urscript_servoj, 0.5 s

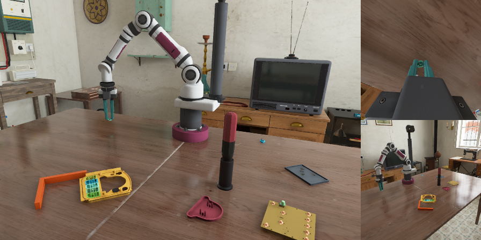R joints 80 38 104 -12 43 -118, 73 -400 62, 0 -1 -100, 46 -89 0, 16. Camera 1018 343 416, -89 -34 -30, -37 93 2
servoj([1.3919, 0.6669, 1.8128, -0.2011, 0.7488, -2.0580])
rq_move(203)

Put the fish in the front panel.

servoj([1.1268, 0.5636, 1.9471, -0.1781, 0.7247, -1.2884])
rq_move(218)
